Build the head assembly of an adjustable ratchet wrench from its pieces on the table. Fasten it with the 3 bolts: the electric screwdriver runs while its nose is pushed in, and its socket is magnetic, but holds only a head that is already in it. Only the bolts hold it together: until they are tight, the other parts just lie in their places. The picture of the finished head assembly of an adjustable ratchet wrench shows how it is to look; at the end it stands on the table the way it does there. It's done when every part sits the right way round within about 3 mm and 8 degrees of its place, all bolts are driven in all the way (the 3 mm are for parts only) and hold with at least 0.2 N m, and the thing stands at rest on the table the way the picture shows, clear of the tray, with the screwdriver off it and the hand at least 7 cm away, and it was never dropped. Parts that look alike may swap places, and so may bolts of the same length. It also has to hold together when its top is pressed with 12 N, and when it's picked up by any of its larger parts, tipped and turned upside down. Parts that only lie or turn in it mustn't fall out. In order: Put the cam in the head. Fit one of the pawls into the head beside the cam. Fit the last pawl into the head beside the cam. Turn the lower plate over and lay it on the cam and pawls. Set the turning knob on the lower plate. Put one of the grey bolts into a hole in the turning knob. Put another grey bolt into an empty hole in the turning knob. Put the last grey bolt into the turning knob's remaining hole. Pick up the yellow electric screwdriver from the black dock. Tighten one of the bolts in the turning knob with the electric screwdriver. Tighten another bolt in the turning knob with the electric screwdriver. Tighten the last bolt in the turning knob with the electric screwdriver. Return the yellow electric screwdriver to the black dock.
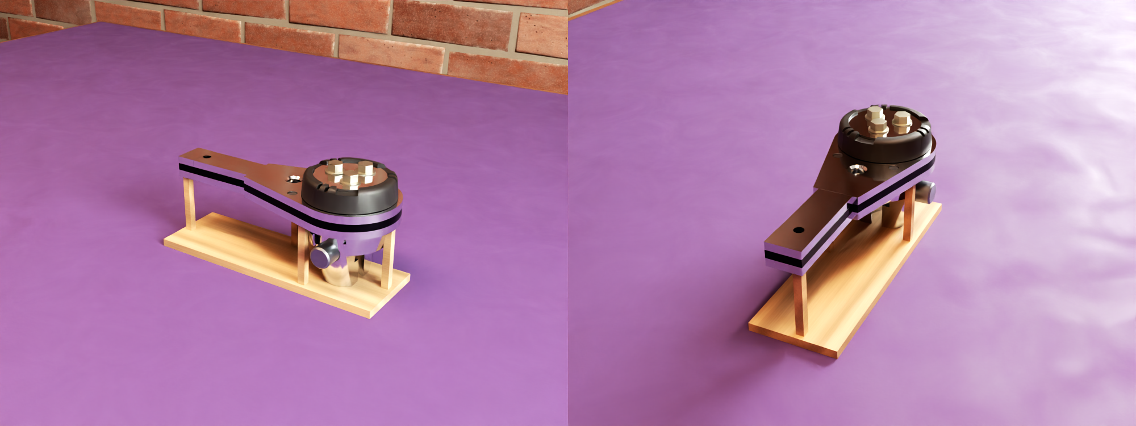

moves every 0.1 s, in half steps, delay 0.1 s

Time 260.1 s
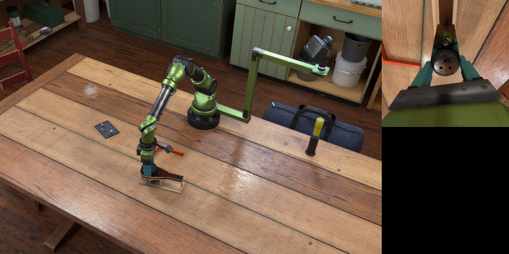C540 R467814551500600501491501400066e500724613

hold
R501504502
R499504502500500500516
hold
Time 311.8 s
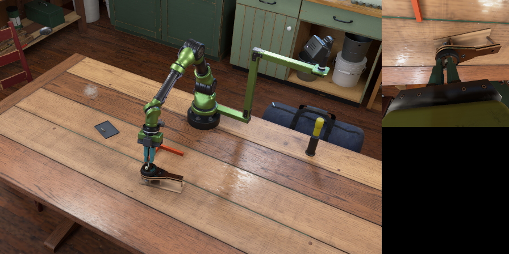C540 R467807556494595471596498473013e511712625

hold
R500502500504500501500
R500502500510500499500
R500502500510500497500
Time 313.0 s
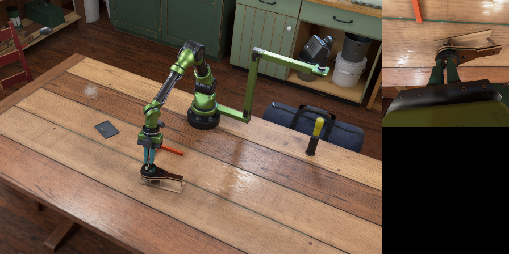C540 R467808556494596472596498473013e511712625

hold
hold
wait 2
R500502500
R501504502
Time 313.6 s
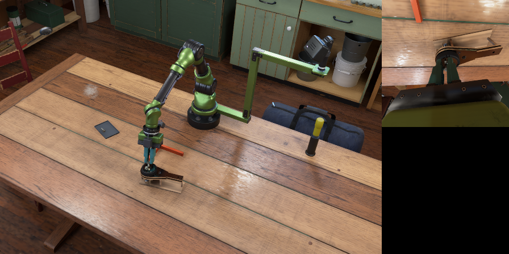C540 R467808556493595471596498473013e511712625

R502508501
R502508499500500500514
R502508499502500499509
hold
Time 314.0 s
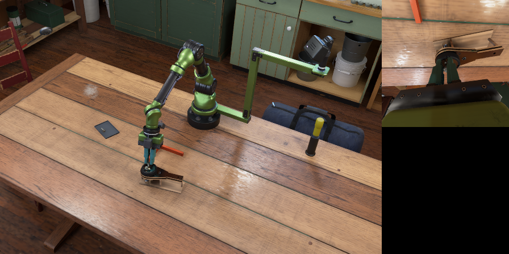C540 R467810556493595471596499473013e511712625

R500500500500500500500
hold
hold
hold
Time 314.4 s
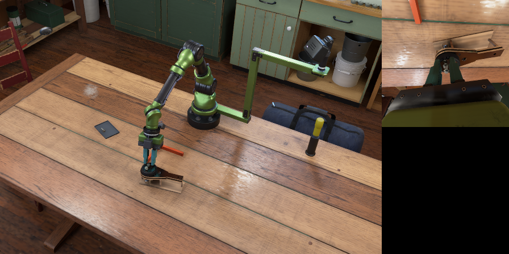C540 R467810556493596471596499473022e511712624

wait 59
R500494500
R499482502
R493476511505498503500
R480482525512492507500
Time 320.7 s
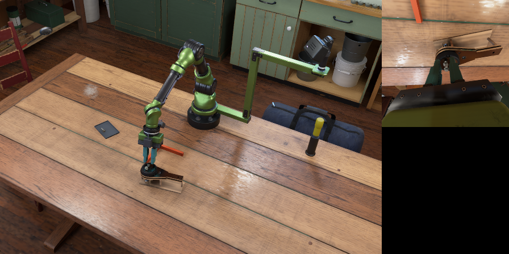C540 R467808557493596472596499473022e511712625

R467494542521488513500
R454502560528484517500e506502492
R443508574535480519500
R433514583541478519500
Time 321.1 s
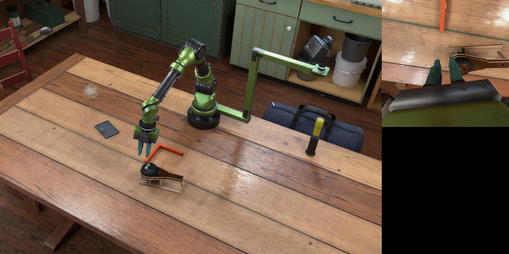C540 R459807567486598487598512484022e512712625

R430518586544476520495
R428520587545476518500
R428520587546476515500
R428516587548478515505
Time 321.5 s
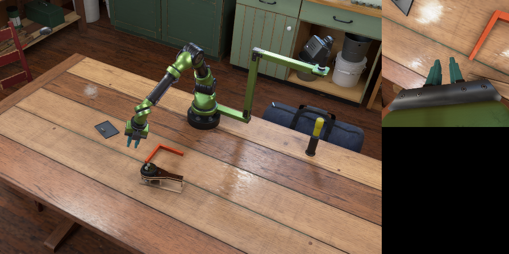C540 R442811588471594519596527511017e509716619

R429512584550478512500
R431510584551478510500
R432510586551480510500
R433514587550482508500
